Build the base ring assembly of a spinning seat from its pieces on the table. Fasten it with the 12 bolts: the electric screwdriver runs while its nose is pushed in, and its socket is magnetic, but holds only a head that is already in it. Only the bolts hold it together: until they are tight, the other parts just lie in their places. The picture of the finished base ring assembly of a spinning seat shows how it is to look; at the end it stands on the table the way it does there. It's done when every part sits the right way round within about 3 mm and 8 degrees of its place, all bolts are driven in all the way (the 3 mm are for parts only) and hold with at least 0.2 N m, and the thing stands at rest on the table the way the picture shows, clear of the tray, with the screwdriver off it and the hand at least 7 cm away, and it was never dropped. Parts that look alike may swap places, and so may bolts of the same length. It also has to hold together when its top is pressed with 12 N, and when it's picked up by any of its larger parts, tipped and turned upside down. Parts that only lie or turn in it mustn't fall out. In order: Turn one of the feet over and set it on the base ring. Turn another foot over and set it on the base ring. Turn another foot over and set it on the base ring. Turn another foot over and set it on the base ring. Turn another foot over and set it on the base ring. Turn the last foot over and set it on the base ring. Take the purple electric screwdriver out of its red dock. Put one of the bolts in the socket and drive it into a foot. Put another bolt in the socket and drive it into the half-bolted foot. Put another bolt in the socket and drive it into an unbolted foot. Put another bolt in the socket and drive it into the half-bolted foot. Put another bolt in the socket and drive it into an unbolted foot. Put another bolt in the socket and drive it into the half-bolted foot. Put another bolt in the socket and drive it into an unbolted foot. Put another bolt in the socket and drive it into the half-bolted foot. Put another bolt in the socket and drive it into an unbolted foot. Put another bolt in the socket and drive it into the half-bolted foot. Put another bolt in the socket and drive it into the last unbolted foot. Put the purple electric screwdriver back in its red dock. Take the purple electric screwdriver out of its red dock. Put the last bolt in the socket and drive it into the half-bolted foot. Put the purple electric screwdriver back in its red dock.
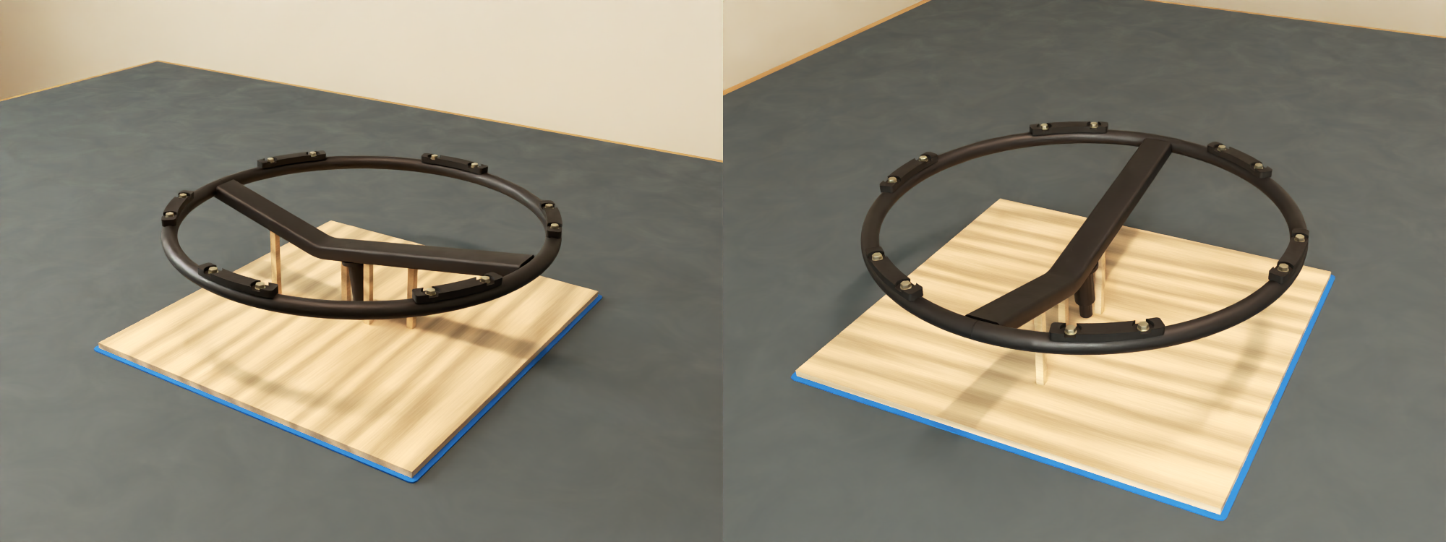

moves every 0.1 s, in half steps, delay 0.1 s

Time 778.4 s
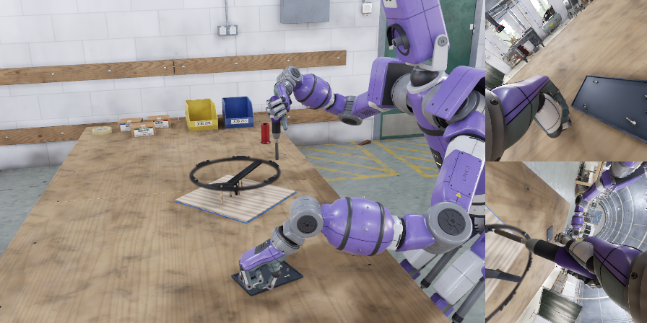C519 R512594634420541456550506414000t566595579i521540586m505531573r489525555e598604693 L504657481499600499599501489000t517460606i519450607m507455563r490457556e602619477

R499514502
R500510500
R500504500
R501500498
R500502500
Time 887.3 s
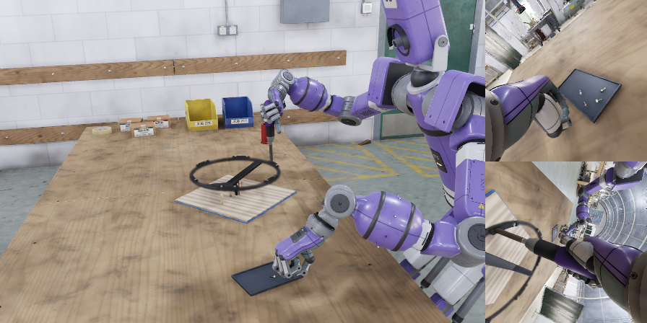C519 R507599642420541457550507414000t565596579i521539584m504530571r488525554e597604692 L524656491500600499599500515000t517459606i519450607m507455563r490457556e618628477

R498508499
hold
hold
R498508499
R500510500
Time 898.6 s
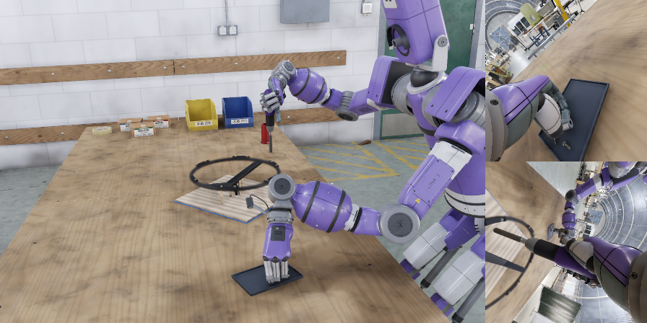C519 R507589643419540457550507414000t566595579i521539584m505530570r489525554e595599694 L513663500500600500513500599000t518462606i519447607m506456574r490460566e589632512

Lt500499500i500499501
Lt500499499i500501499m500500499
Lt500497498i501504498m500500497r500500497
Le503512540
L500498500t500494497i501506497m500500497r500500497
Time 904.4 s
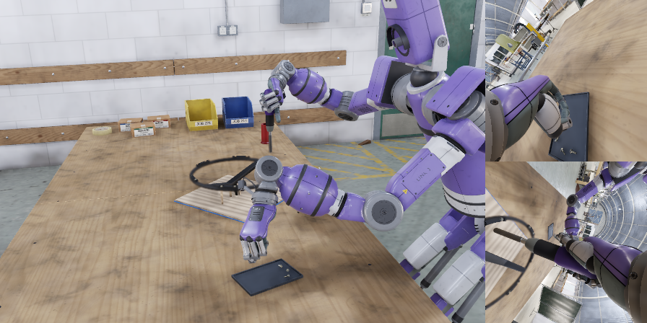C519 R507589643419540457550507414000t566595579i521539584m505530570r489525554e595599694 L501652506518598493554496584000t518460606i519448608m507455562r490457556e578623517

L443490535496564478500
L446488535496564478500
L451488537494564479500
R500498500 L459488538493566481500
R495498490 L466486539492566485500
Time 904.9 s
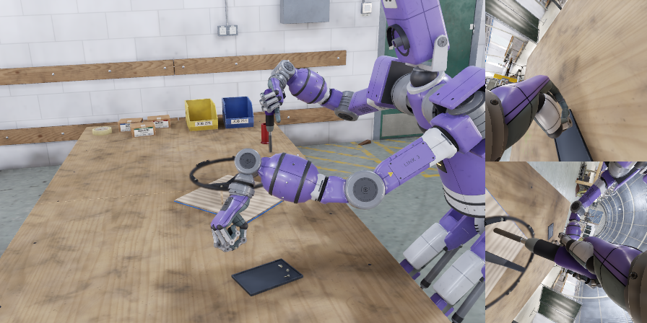C519 R507589643419540457550507414000t566595579i521539584m505530570r489525554e595599694 L488649515529592473589485543000t518460606i519448608m507455562r490457556e569612520

R490498475501502496500 L471484542492568488500t501490495
R480496450499502492500 L477484541491568492500
R468494427499504489500 L481484539491568495500
R460490412498504487500 L490482539489568498500e507510480
R458488405498506485500 L498480538487566499500
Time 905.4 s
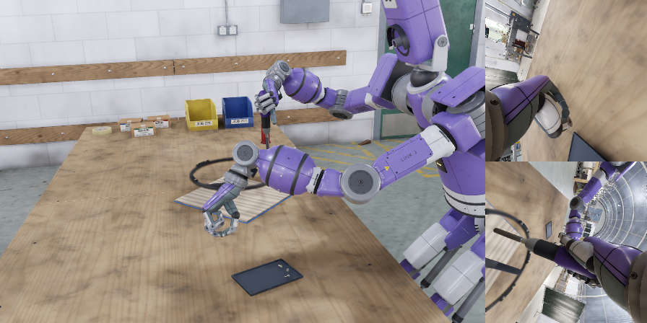C519 R500589629421545458548503412000t566595579i521539584m505530570r489525554e585597690 L482644524512586451597479487000t518460606i519448608m507455562r490457556e568610520

R460486401498506485500 L507478541485566502500
R462486400498506485500 L513478540482566508500
R461488402498506485500 L521478540479564511500
R457490401498506485500 L529476539478562516500
R457492401498504485500 L537476540474560520500
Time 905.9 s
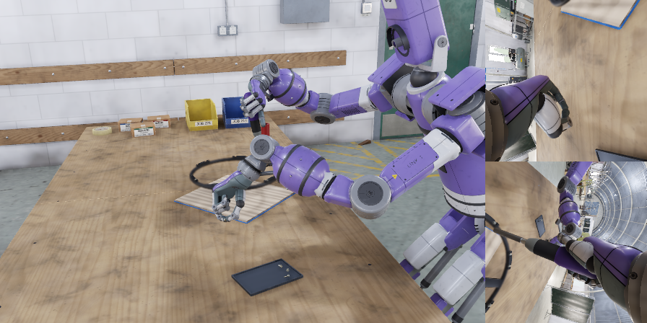C519 R491586606425554461544496410000t566595579i521539584m505530570r489525554e569598679 L484638534478577441580479443000t518460606i519448608m507455562r490457556e572616513

R458492399498504485500 L544478538473558524500i503513490
R458492399498506485500 L549478538473554527500
R458492396498506485500 L551476536474552530500
R455492397498506485500 L551476536472550532500
R453492402498506485500 L548476534474548530500
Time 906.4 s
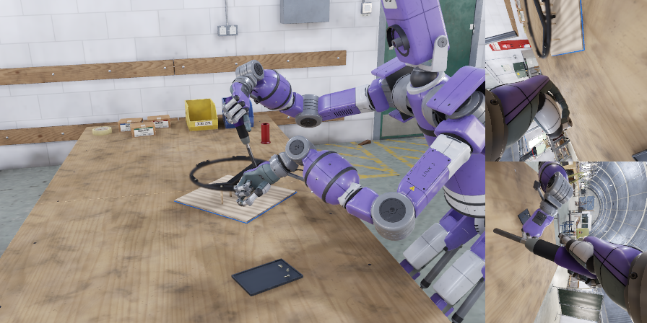C519 R479585578432563463538488409000t566595579i521539584m505530570r488525554e550594654 L495631545430549448546475414000t518460606i519448608m507455562r490457556e585623498

R454490401499506483500 L540480527479538524500
R457490398499506483500 L527488518485526517500
R463494403499506486500 L512494508493512508500
R468504416498506487500
R486516443
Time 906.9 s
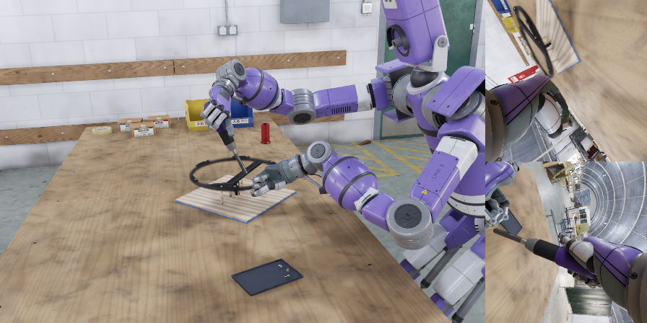C519 R468585554439571465532482407000t566595579i521539584m505530570r488525554e542584629 L501627550415533460531470410000t518460606i519448608m507455562r490457556e590623491

R503528466498502496500
R513530485e503520505
R515526492500500497500
R511512496
R504506498
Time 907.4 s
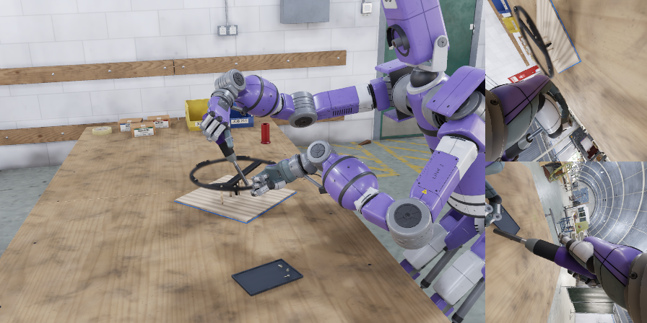C519 R470591549440572465531481407000t566595579i521539584m505530570r488525554e543587628 L501627550415534460531470410000t518460606i519448608m507455562r490457556e590623491

hold
Li503513489
hold
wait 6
Lt501490496
hold
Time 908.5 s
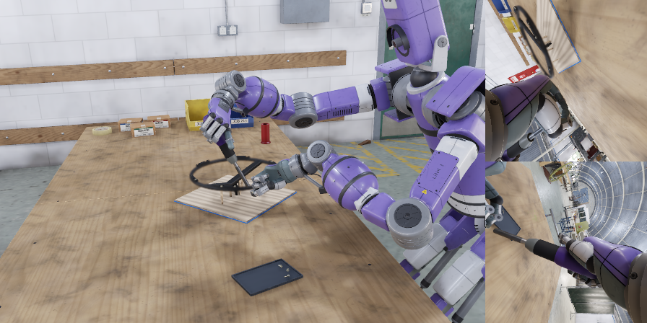C519 R470591549440572465531481407000t566595579i521539584m505530570r488525554e543587628 L501627550415534460531470410000t518460606i519448608m507455562r490457556e590623491

hold
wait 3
L497496500
L492490503
L490486502
L492486501
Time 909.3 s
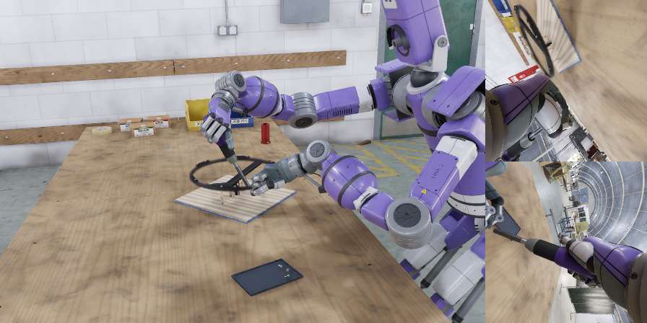C519 R470591549440572465531481407000t566595579i521539584m505530570r488525554e543587628 L500626550415534460531470410000t518460606i519448608m507455562r490457556e588622492

L496488499
L496488502t501491496
L496490502
hold
hold
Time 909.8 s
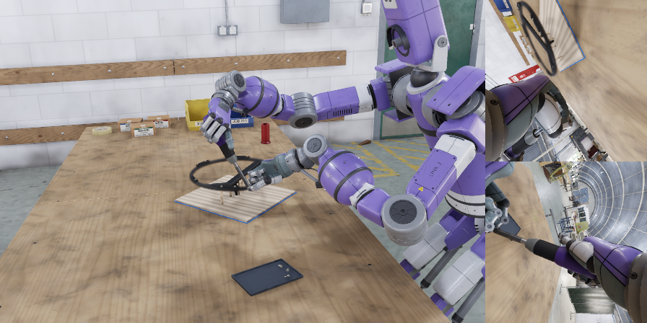C519 R470591549440572465531481407000t566595579i521539584m505530570r488525554e543587628 L498623550415534460531470410000t518460606i519448608m507455562r490457556e587621492

hold
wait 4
L498498499
L498498499503504500500
L498498499506512500500
L501498498510520498500e512482465
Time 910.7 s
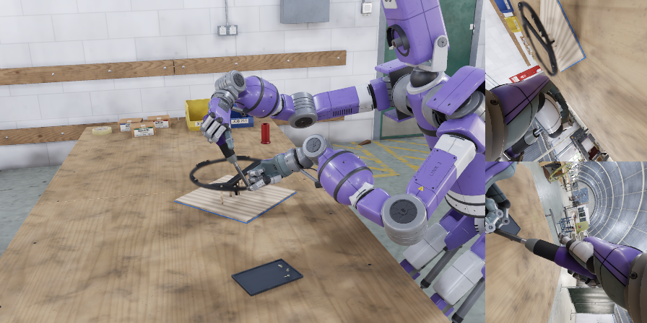C519 R470591549441572465531481407000t566595579i521539584m505530570r488525554e543587628 L498623550414534463528472408000t518460607i519448608m507455562r490457556e587620491

L501498498514526496500
L500498497515528498500
L500498497515528498500
L501498498515526498500
L501498498513522498500
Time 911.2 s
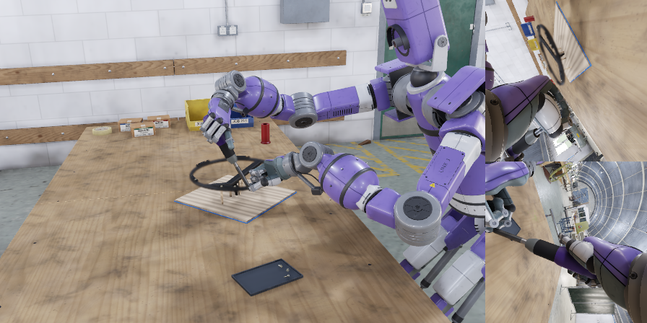C519 R470591549441572465531481407000t566595579i521539584m505530570r488525554e543587628 L498623551409540489505483402000t518460607i519448608m507455562r490457556e591614481

L500500500508516499500
L498500499504508498500
Lt501487492i502510494
hold
hold
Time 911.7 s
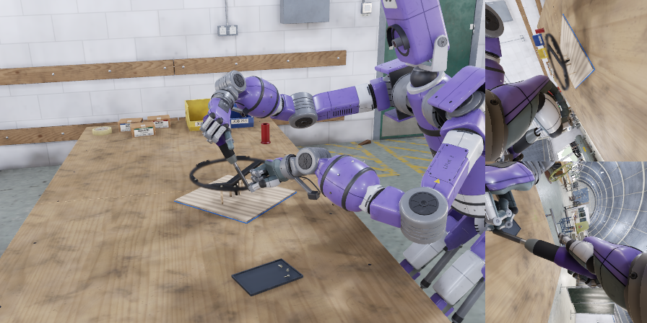C519 R470591549440572465531481407000t566595579i521539584m505530570r488525553e543587628 L498623551409541497498487401000t518459606i520450607m507455562r490457556e592612478

Rm501503492 Lt501491494i502508495m500500501
Lt500494497i501506497m500500502r500500501
Lt500496498i501503499m500501503r500501503
Lt500497498m500500502
Lt500500499i500499500m500500502r500502504
Lt499504500i498493500m500500506r500501505
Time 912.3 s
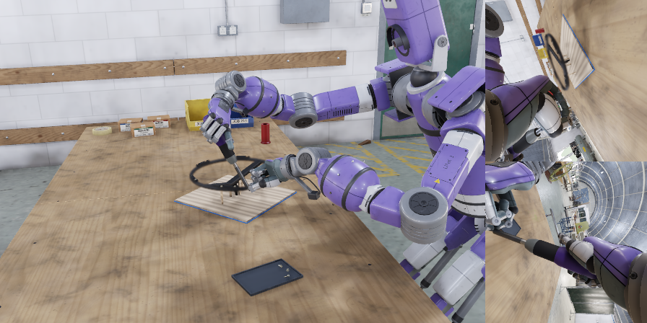C519 R470591549440572465531481407000t566595579i521539584m505530569r488525553e543587628 L498623551409541497498487401000t518459606i520450607m507456565r490458558e592612478

Lt499507501i498490501r500501506
Lt499506500i498490501r500501505
Lt500504500i499495501m500500502
Lm499500502
hold
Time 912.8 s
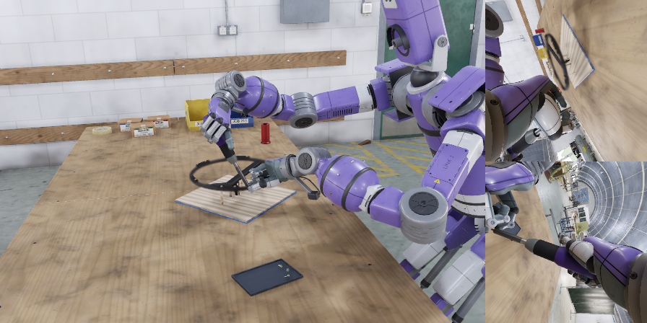C519 R470591549440572465531481407000t566595579i521539584m505530569r488525553e543587628 L498623551409541497498487401004t517466606i518439608m507456571r490460565e592612478

Lm500500502
hold
hold
Lm500501501
hold
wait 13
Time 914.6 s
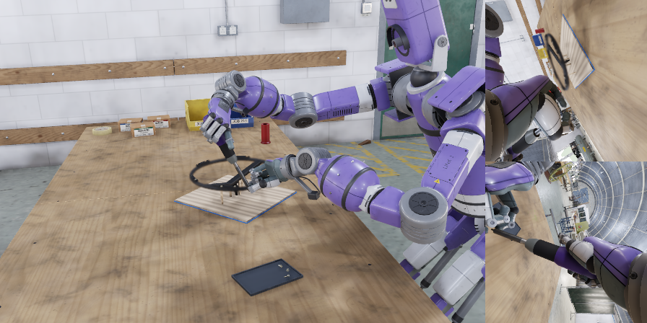C519 R470591549440572465531481407000t566595579i521539584m505530569r488525553e543587628 L498623551409541497498487401004t517467606i518439608m506457574r490460566e592612478

hold
hold
hold
hold
hold
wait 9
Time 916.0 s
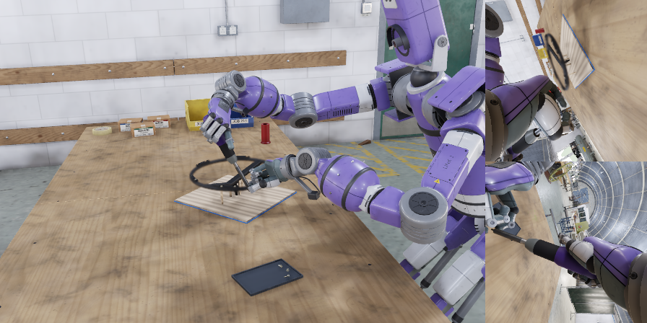C519 R470591549440572465531481407000t566595579i521539584m505530569r488525553e543587628 L498623551409541497498487401004t517467606i518439608m506457574r490460566e592612478

hold
R500494500 L506500500
R496486502 L511498499
R493478505 L520496499
R488474508 L527494497t500499500i500502500
R486478522502504501500 L528500490505492494500t500495500i501506500
R487484542503506505500 L524506479512482486500
